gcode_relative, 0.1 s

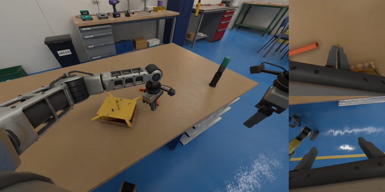R 423 -300 195, 0 0 -100, 79 -61 0, 108. L 484 57 51, -3 -8 -100, -91 40 0, 6. Base. Head 14 45. Camera 119 19 503, 69 17 -71, 24 -97 0

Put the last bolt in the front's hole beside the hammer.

T2 G91 G1 X0.0 Y-0.1 Z1.2 A0.0 B0.0 C0.0 S0.4
